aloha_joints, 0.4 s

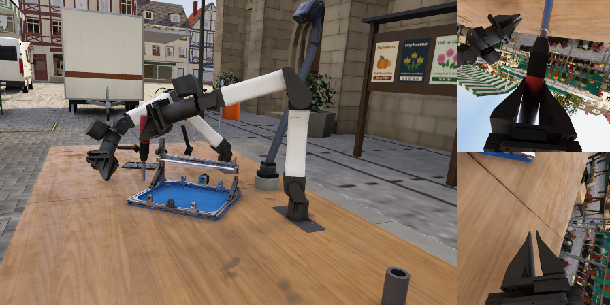R joints 7 49 69 28 53 57, 589 -103 49, 37 65 -66, 45 50 74, 10. L joints 30 1 108 2 91 5, 483 53 217, 82 -46 -35, 46 88 -7, 31. Camera 655 1112 408, -39 -90 -21, -92 39 5
[0.525, 0.024, 1.882, 0.027, 1.583, 0.084, 0.41, 0.121, 0.853, 1.202, 0.489, 0.925, 0.991, 0.13]

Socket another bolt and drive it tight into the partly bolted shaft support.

[0.654, 0.063, 1.836, -0.136, 1.593, 0.249, 0.28, 0.007, 0.794, 1.235, 0.657, 1.081, 0.982, 0.13]
